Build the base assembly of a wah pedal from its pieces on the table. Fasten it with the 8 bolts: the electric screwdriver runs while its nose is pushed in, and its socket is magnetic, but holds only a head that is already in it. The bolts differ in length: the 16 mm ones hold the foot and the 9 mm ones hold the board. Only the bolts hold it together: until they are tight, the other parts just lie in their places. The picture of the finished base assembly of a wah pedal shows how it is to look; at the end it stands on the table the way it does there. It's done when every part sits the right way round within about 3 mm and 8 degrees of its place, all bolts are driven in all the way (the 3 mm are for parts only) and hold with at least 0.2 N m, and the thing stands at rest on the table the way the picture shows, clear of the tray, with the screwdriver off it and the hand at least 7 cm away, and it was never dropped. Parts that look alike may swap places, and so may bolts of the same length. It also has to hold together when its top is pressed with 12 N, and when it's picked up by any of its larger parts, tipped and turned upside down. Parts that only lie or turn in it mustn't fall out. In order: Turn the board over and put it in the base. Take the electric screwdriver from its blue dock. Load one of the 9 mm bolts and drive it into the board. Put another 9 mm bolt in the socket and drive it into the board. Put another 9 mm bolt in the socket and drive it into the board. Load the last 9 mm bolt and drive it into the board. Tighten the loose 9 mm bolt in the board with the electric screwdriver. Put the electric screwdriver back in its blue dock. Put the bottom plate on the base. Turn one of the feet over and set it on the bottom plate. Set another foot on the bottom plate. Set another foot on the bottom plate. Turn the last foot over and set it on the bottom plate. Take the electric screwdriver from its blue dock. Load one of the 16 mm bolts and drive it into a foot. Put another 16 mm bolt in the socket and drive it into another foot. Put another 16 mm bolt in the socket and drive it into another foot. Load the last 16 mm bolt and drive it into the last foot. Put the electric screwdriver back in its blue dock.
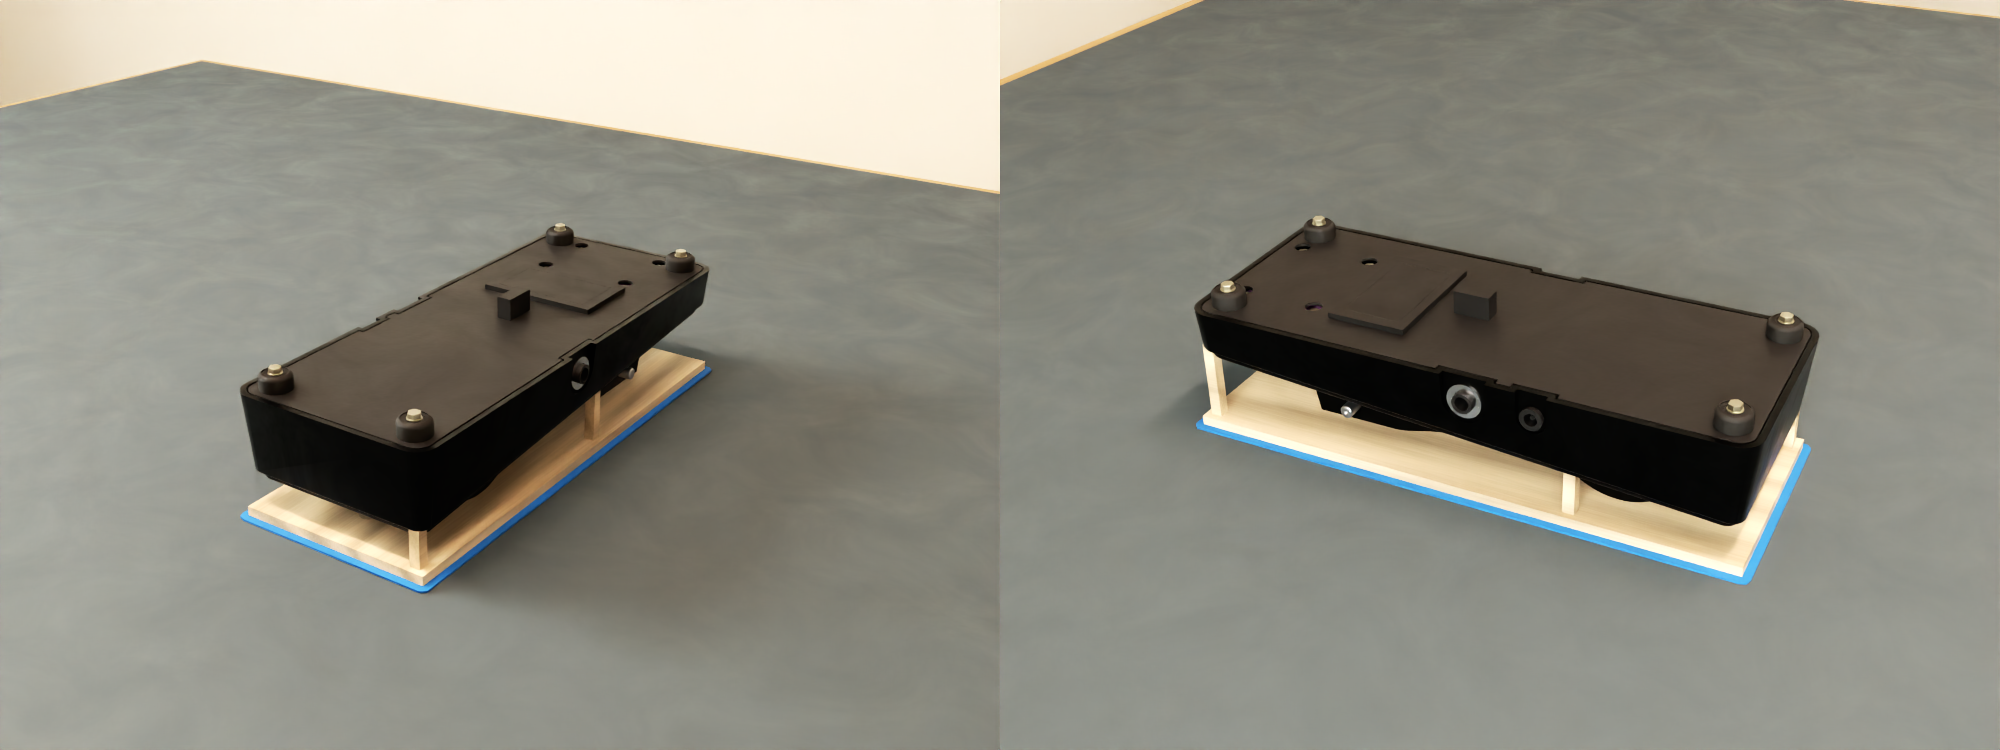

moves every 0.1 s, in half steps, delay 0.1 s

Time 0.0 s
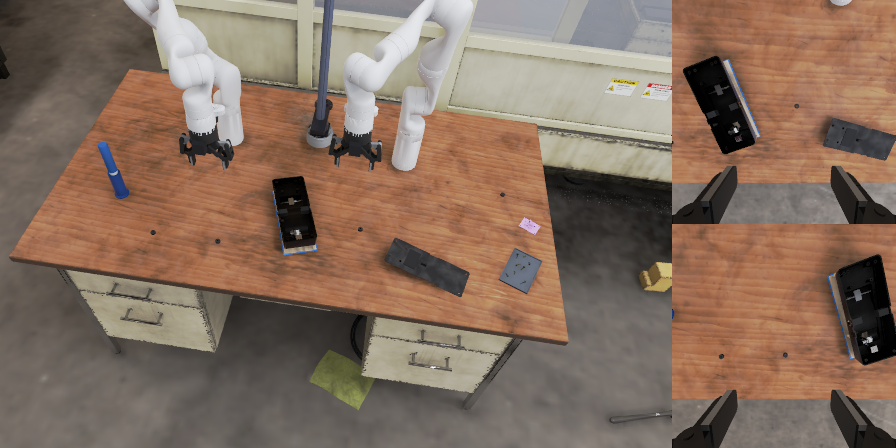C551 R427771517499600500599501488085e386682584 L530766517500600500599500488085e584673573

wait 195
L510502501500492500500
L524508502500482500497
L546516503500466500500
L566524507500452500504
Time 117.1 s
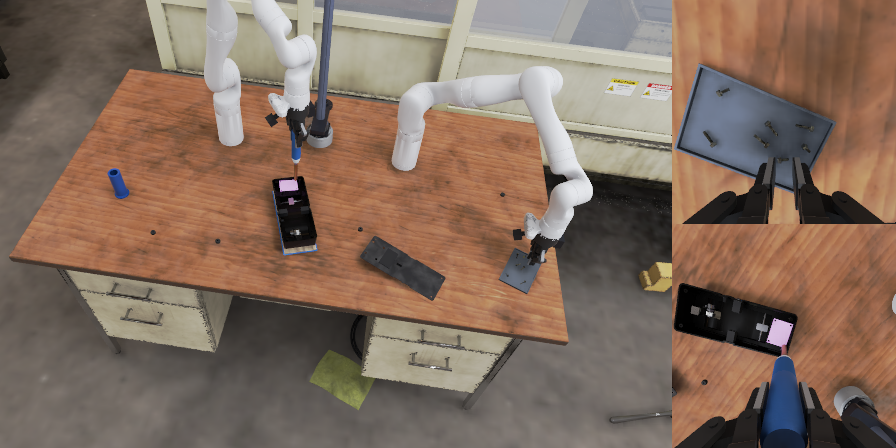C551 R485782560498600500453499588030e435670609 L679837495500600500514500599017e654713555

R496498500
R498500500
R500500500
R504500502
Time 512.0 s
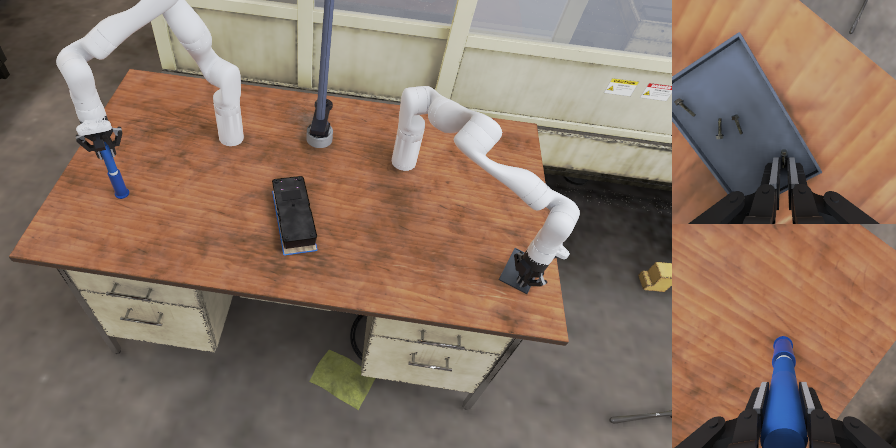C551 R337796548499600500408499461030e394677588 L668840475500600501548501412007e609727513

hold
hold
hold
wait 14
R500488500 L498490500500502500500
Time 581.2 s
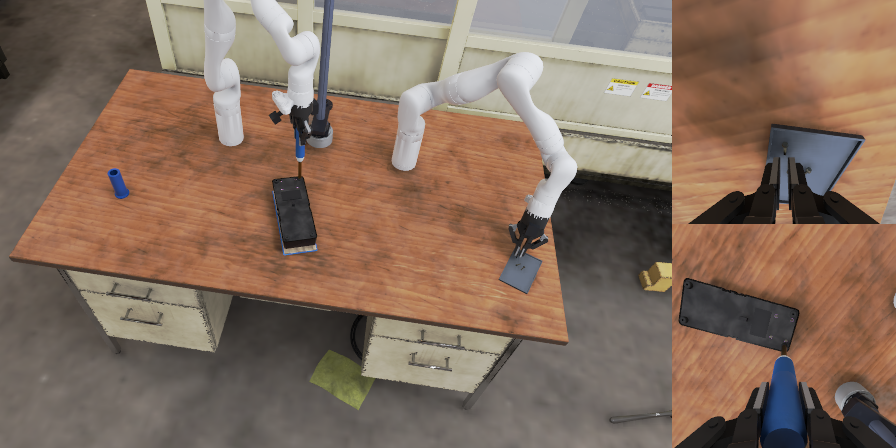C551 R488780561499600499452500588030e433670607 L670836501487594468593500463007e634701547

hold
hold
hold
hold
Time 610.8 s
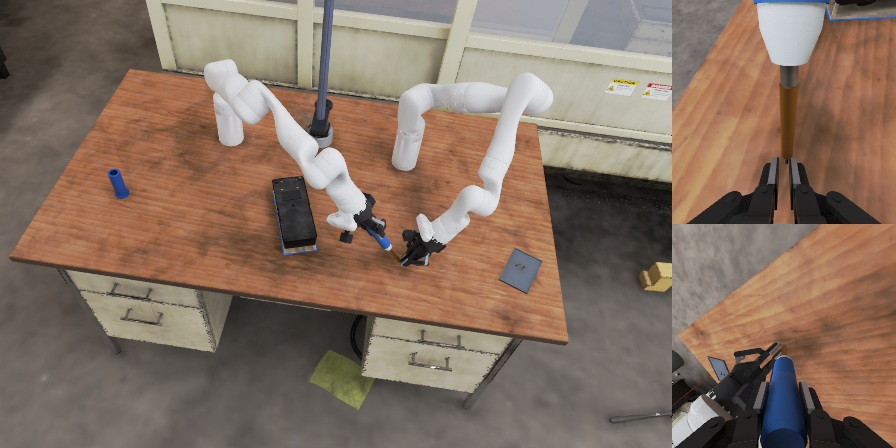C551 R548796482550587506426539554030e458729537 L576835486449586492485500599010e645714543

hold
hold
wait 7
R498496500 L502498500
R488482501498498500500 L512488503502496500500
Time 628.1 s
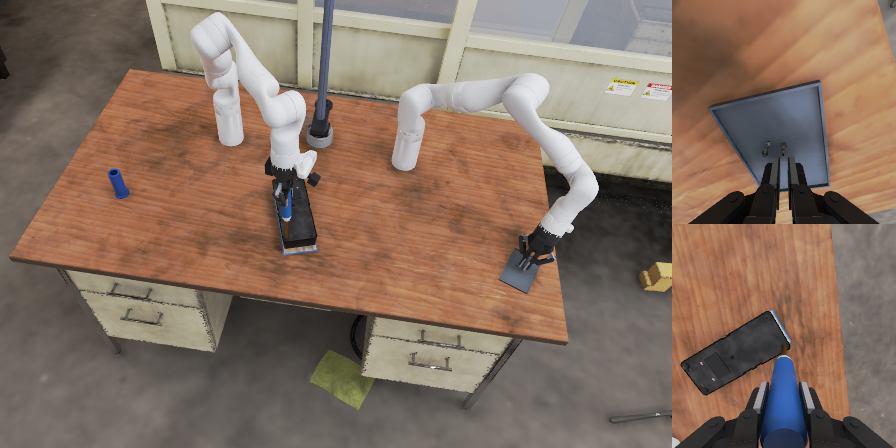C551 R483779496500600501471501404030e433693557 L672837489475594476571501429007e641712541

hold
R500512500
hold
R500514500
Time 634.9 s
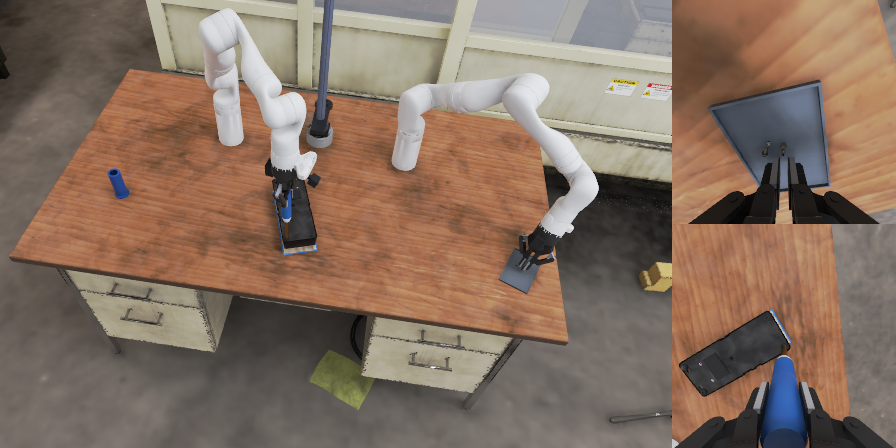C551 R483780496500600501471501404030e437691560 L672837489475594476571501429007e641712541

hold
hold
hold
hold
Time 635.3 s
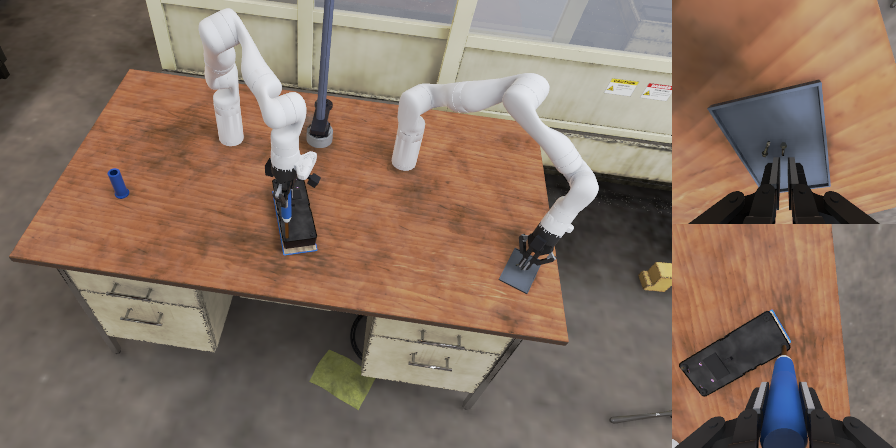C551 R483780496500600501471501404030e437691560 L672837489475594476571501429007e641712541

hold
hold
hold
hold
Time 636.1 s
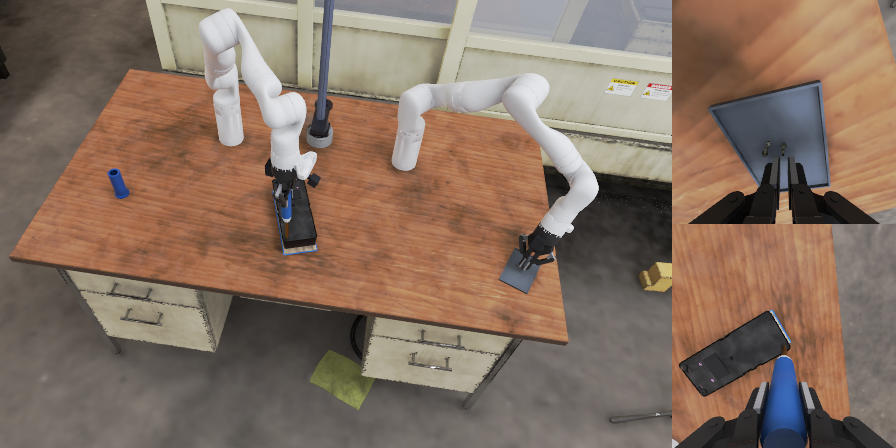C551 R483780496500600501471501404030e437691560 L672837489475594476571501429007e641712541

hold
hold
hold
hold
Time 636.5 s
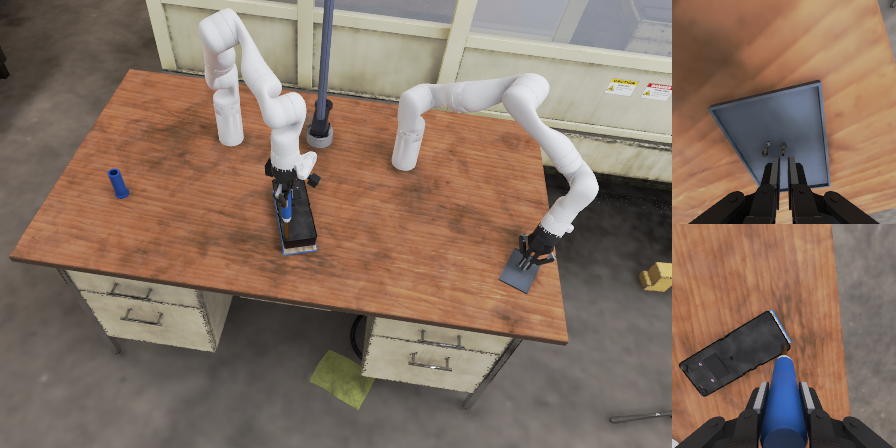C551 R483780496500600501471501404030e437691560 L672837489475594476571501429007e641712541

hold
hold
hold
hold
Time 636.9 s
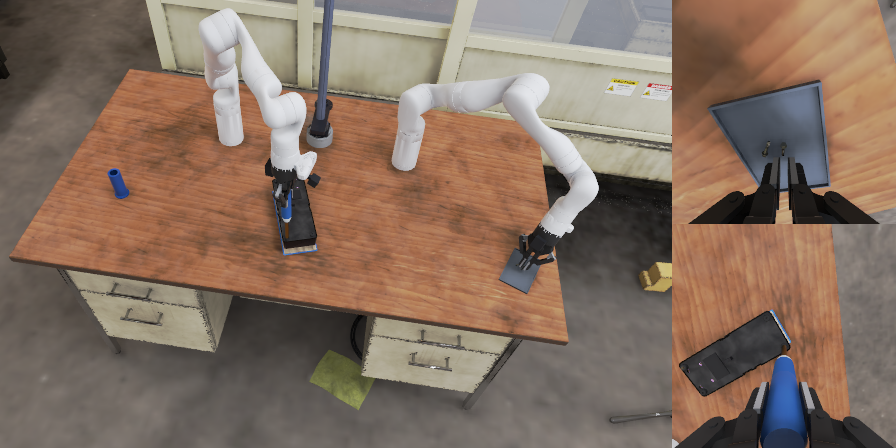C551 R483780496500600501471501404030e437691560 L672837489475594476571501429007e641712541

hold
hold
hold
hold
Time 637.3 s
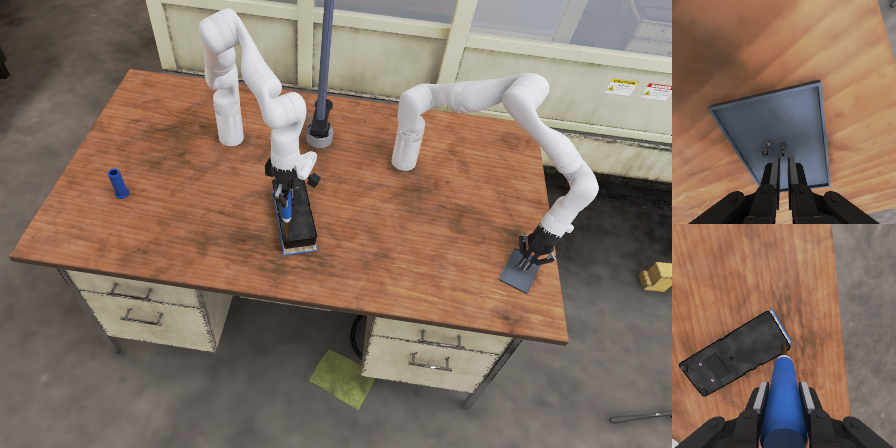C551 R483780496500600501471501404030e437691560 L672837489475594476571501429007e641712541

hold
hold
hold
hold
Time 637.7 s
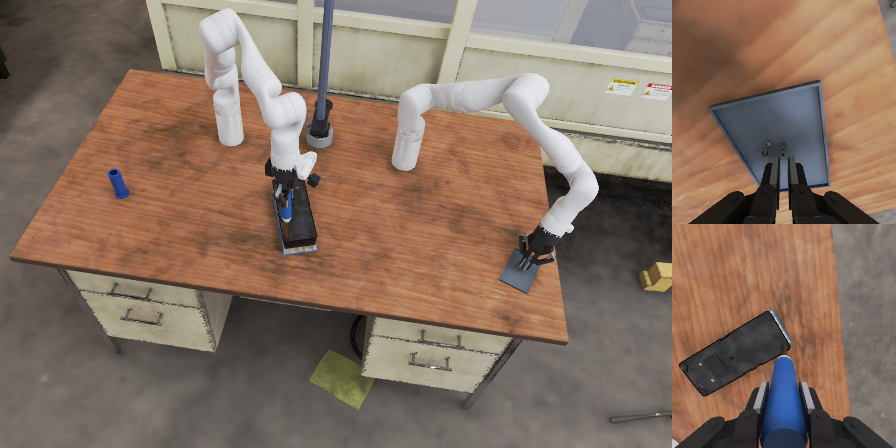C551 R483780496500600501471501404030e437691560 L672837489475594476571501429007e641712541

hold
hold
hold
hold
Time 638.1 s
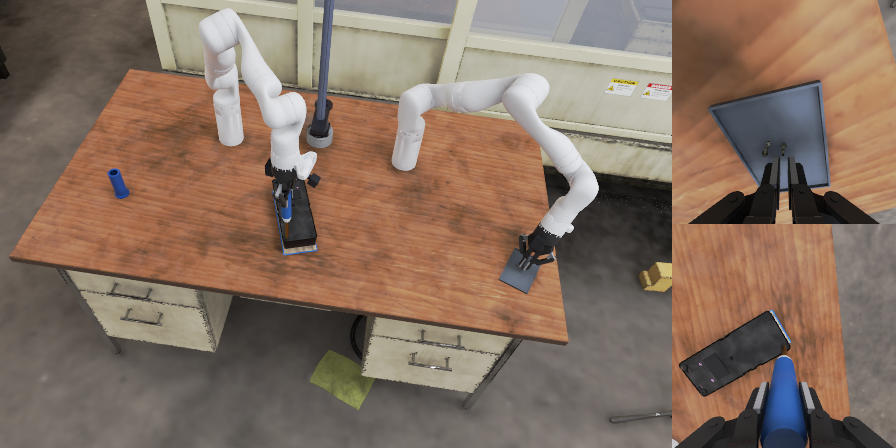C551 R483780496500600501471501404030e437691560 L672837489475594476571501429007e641712541

hold
hold
hold
hold
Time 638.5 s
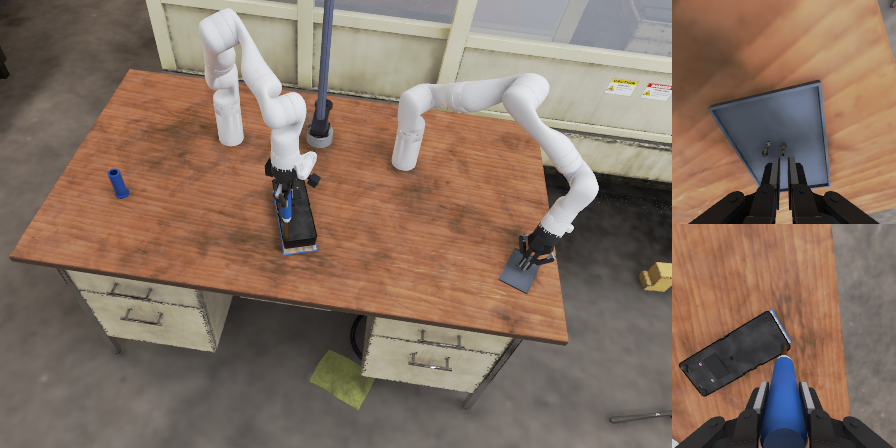C551 R483780496500600501471501404030e437691560 L672837489475594476571501429007e641712541

hold
hold
hold
hold
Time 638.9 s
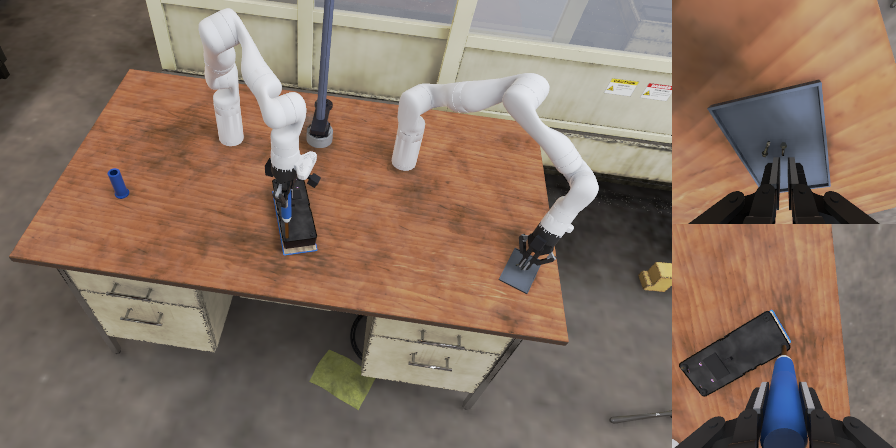C551 R483780496500600501471501404030e437691560 L672837489475594476571501429007e641712541

hold
hold
hold
hold
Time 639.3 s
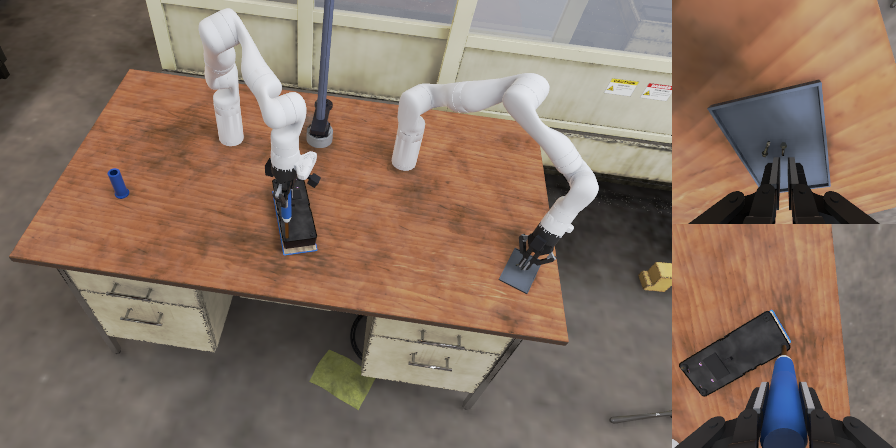C551 R483780496500600501471501404030e437691560 L672837489475594476571501429007e641712541

hold
hold
hold
hold
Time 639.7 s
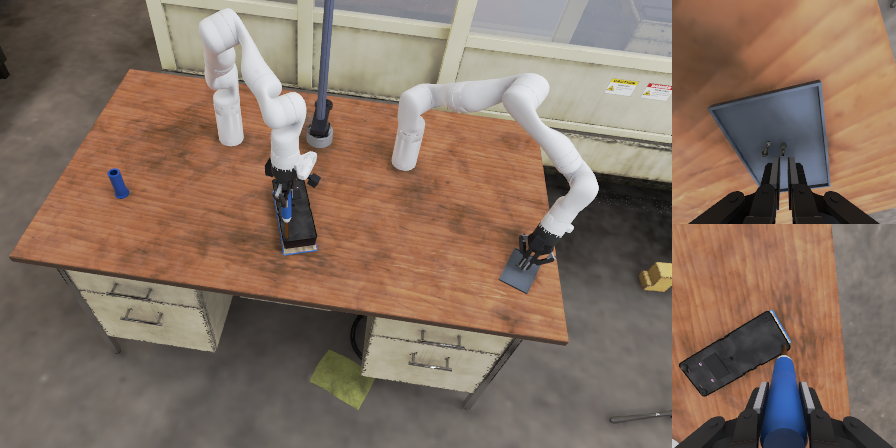C551 R483780496500600501471501404030e437691560 L672837489475594476571501429007e641712541

hold
hold
hold
hold
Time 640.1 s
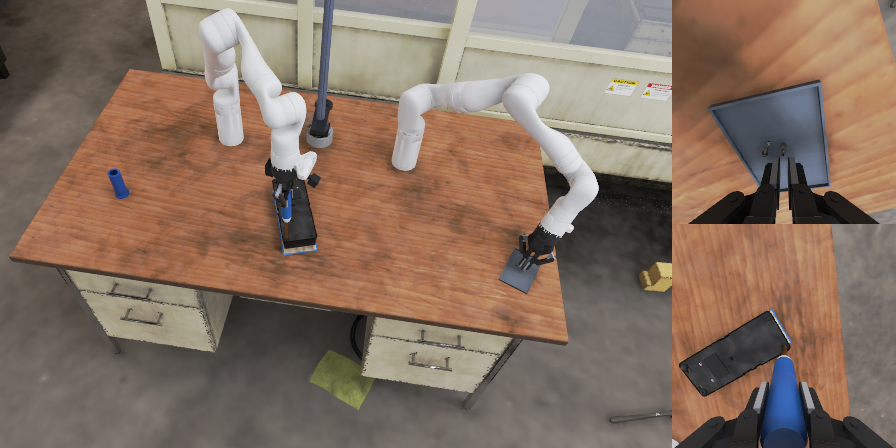C551 R483780496500600501471501404030e437691560 L672837489475594476571501429007e641712541

hold
hold
hold
hold
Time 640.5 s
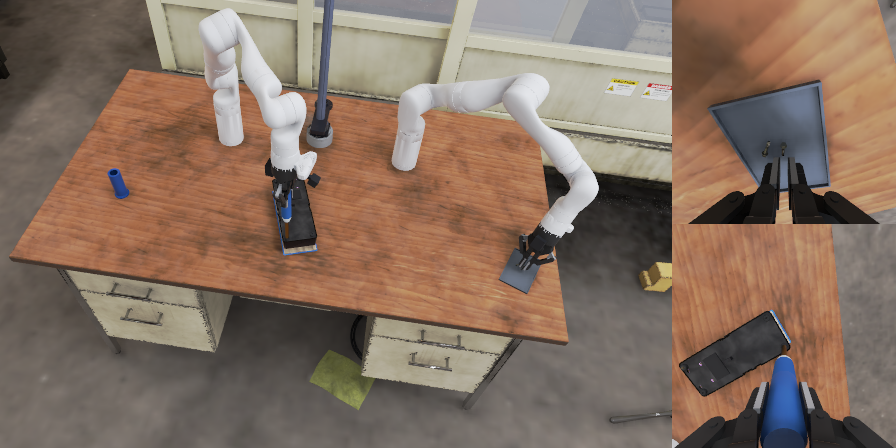C551 R483780496500600501471501404030e437691560 L672837489475594476571501429007e641712541

hold
R498506500 L500504500500502500500
R500494502 L498508500498506500500
R500482502 L498514500498508500500
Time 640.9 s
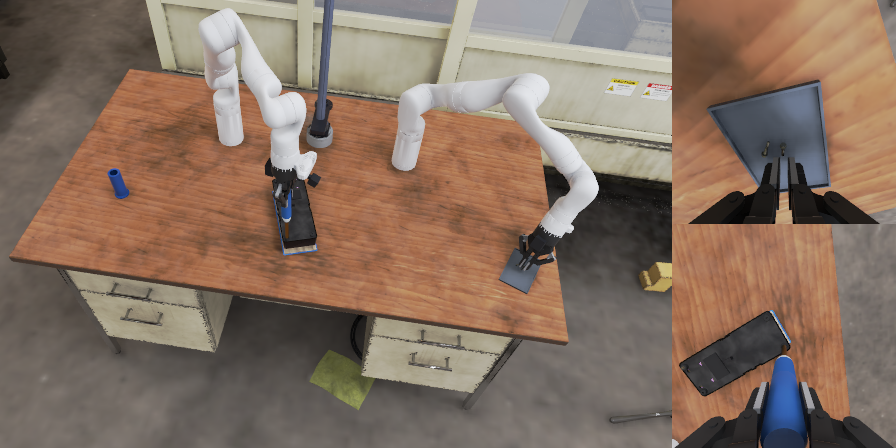C551 R483780496501600501471501404030e437691560 L672837488474594476570501429007e641713541

R500472500 L498514500
R498462500 L498510498
R500472500 L500504498
R502486500
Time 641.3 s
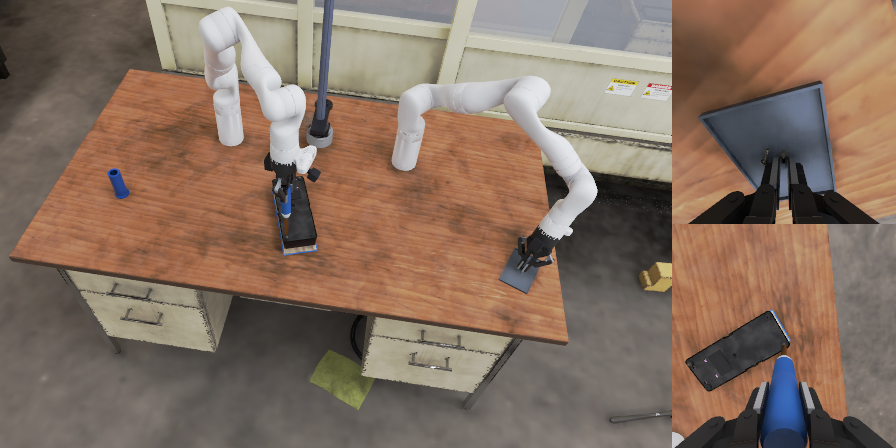C551 R483774497500600501471501404030e437691561 L672839488474593476568500427007e642714540

hold
hold
hold
hold
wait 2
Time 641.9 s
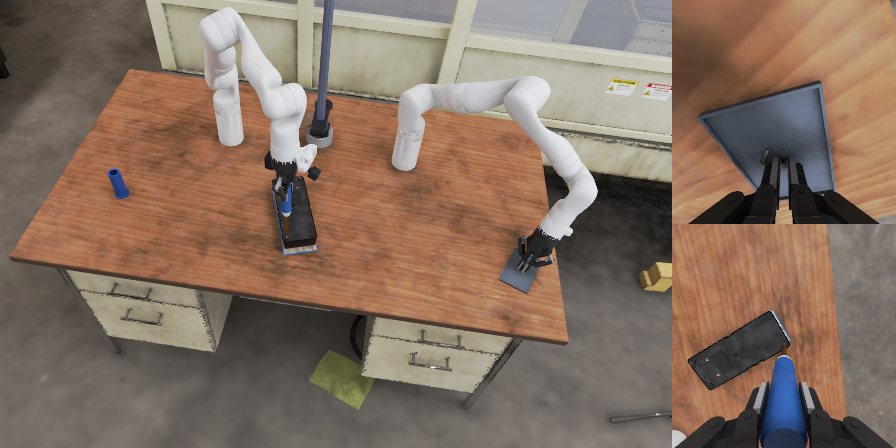C551 R483774497500600501471501404030e438691561 L672839488474593476568500427007e642714540

hold
hold
hold
hold
hold
hold
hold
hold
hold
hold
hold
L500502500500500500497
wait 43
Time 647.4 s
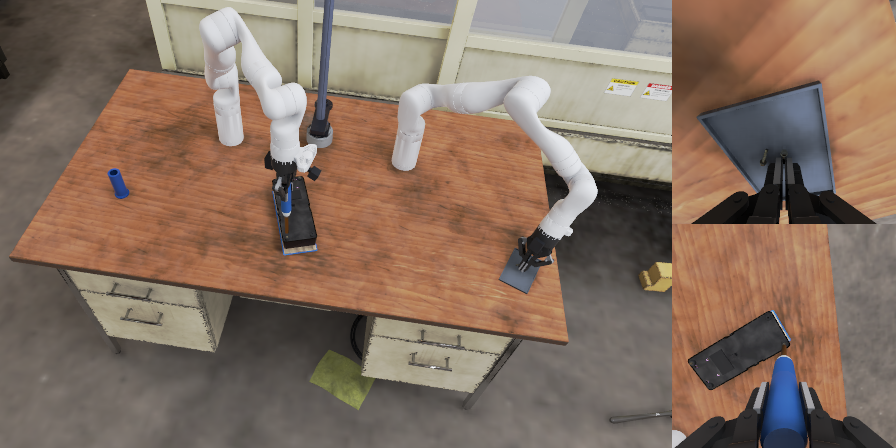C551 R483774497500600501471501404030e438691561 L672839488474593476568500427002e642714540

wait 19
R512498495500502496500 L498490502500502500500
R533498490501506492500 L494474502500504498500
R559498482503512486500 L484462499496516496500
R584500476505516480500 L470466498492530495500
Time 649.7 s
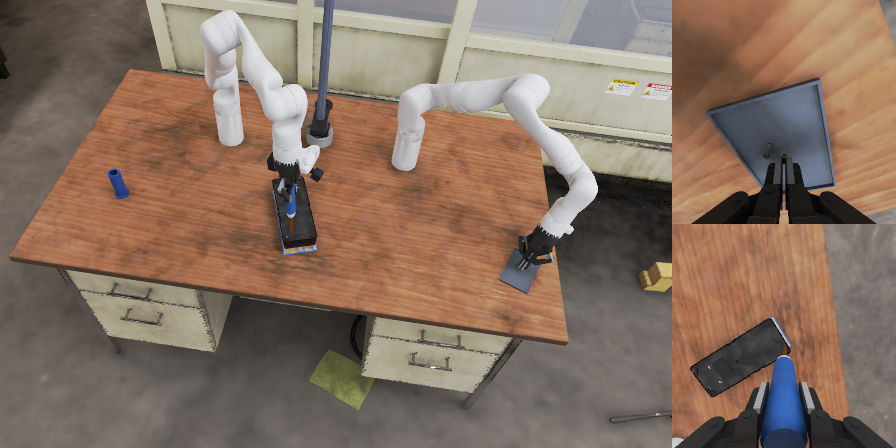C551 R489773495506600501467503406030e440693558 L671835488474594476564498423002e640711541

R596500469506520476500 L456482503488544493500
R600498469506522474500 L450490500487556489500
R606498470506522472500 L442498498485562489500
R608502470508520473500 L440502496485562491500
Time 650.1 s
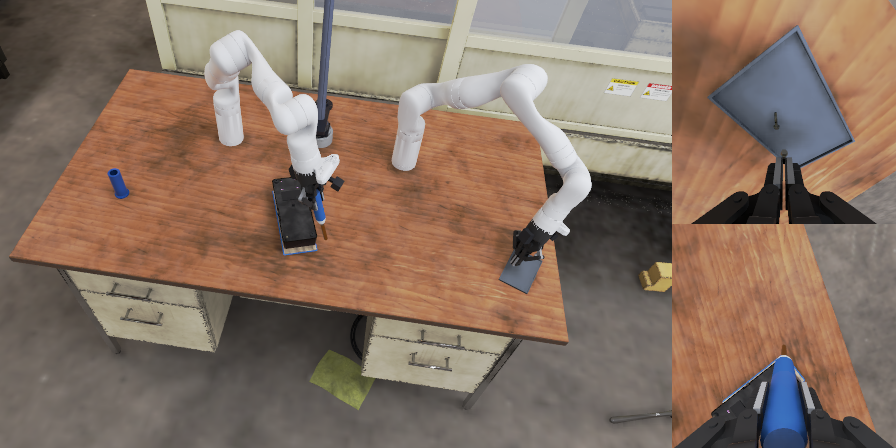C551 R510773488524597504454515412030e447704550 L660833488472593478531487406002e638706544

R608516472510520473500 L440502500483562491500
R604524473510522473500 L440498498481562491500
R596536475510520473500 L440500500483562491500
R588548478510518475500 L442502498483560491500
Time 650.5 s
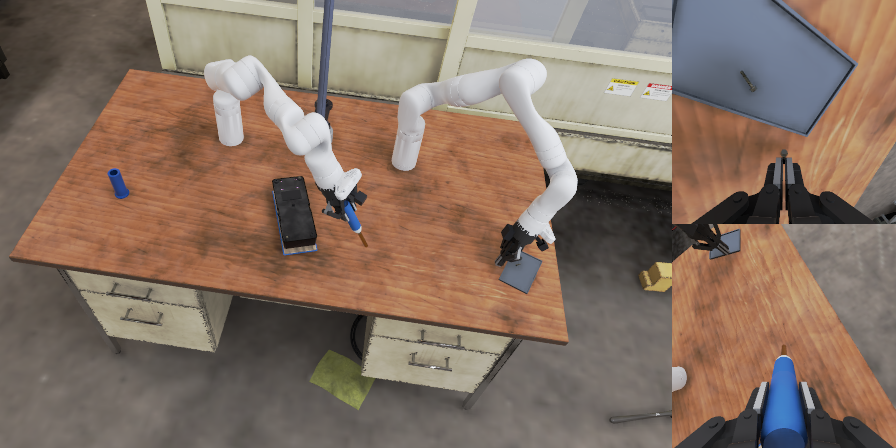C551 R529777484540592507447529420030e453714544 L649833488469593480491476403002e637704546

R569554483509514481500 L440500496480560493500
R553550492505508488500 L442502500480560493500
R534536494500504494500 L442502500480562493500e509496515
R522526500 L442500500478562492500
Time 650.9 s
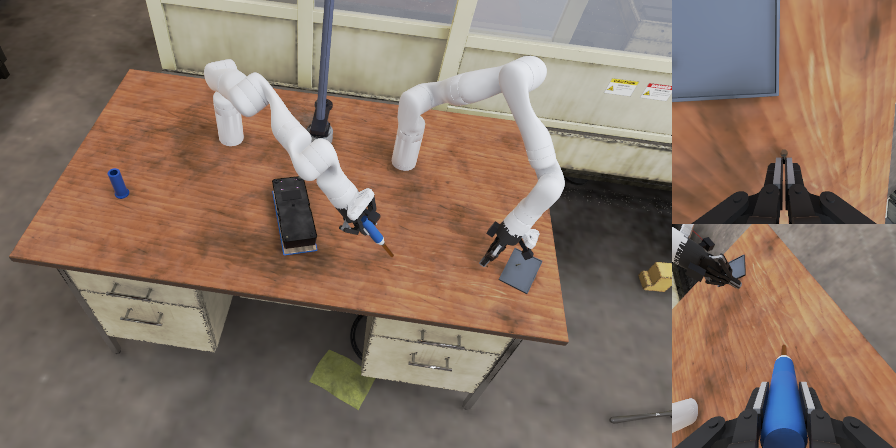C551 R544789481550586508444539427030e457725539 L635833488465592482444464425002e637702548

R510514501 L442500500478560494500
L440502502478560494500
L438502498478560494500
L438502500478560494500
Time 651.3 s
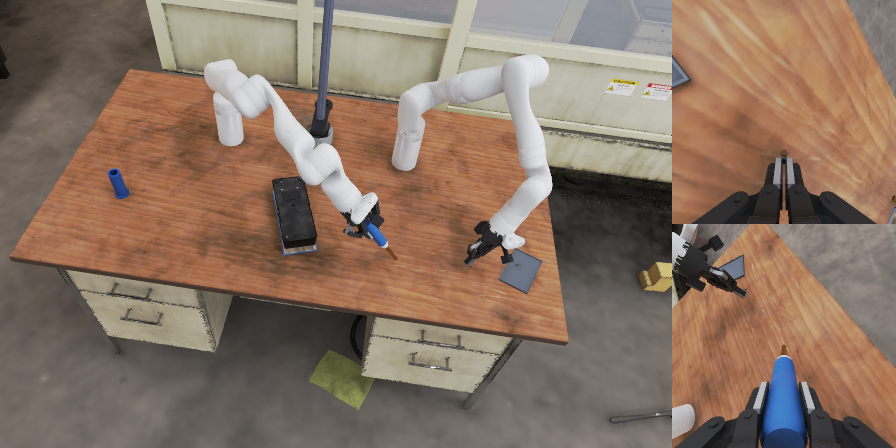C551 R545791481551586507444539427030e458726539 L624834488462591484419459457002e638702550

R500498498500500498500 L442502498476560496500
L442504500476560496500
L442504500476560496500
L442498498474560496500
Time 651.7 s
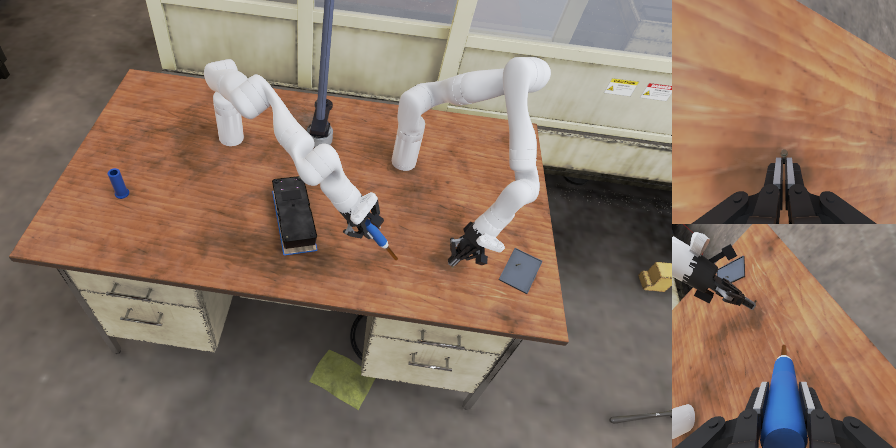C551 R545791481551586507444539427030e458726539 L610834487458590486409459509002e640704550

L444500500474558496500
L442502498474558496500
L440502498474560498500
L440502496472560498500
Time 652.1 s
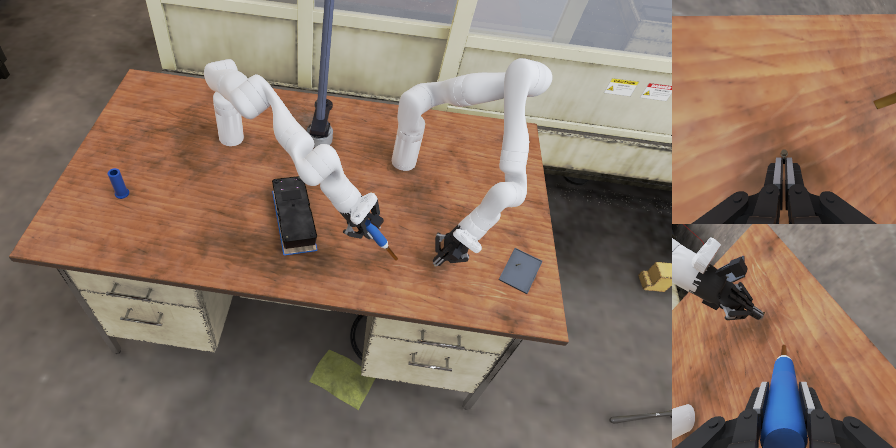C551 R545791481551586507444539427030e458726539 L600835487456589488420466549002e642705549

L442502496472558498500
L438502498472558498500
L440502498472556500500
L444502498474554500500
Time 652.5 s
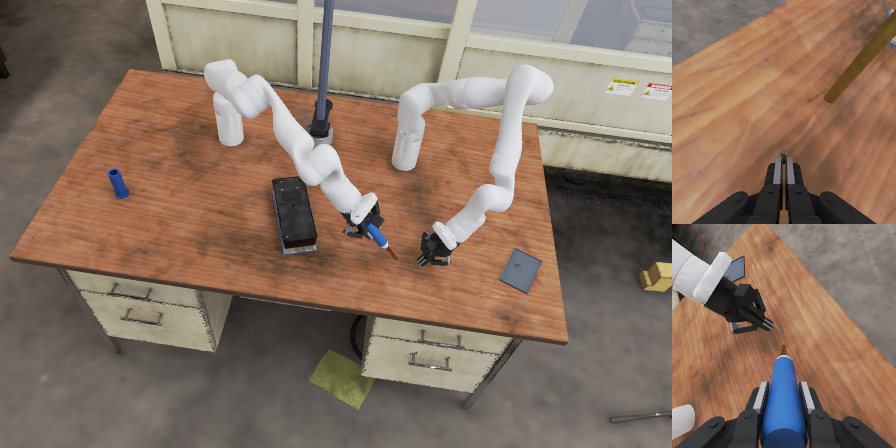C551 R545791481551586507444539427030e458726539 L587835486452587490448482584002e644709547

L452502501476548500500
L458500499480540499500
L470502502486530499500
L478498498490520501500
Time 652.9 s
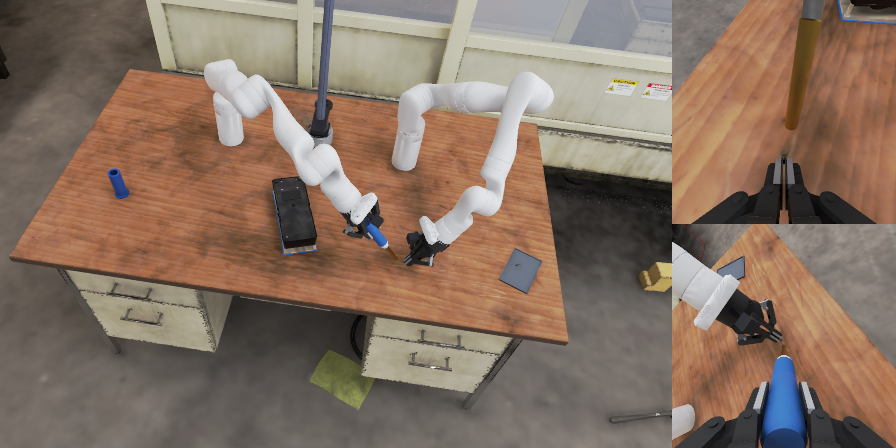C551 R545791481551586507444539427030e458726539 L577836486450586493481497598002e645714543

L492500499494510502500
hold
hold
L500500500500500500500
hold
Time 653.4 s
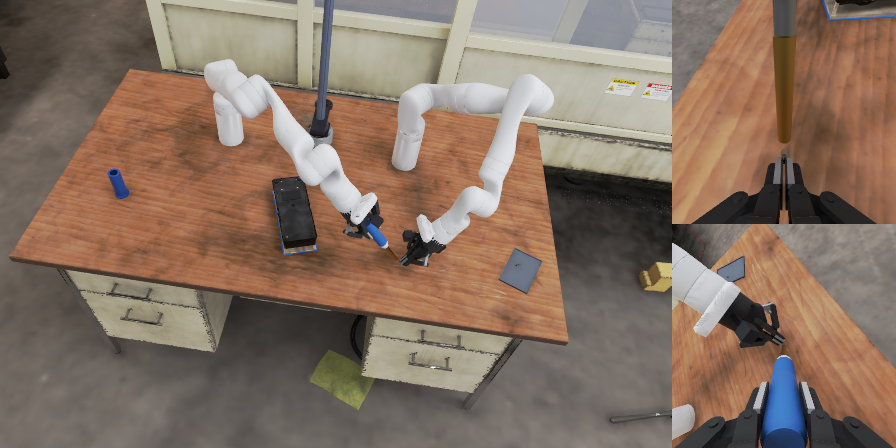C551 R545791481551586507444539427030e458726539 L576836486449586493486500599002e646715543

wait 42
R500500500
R504502500
R508504501
R510506501
R508508501
R506506498 L500498500
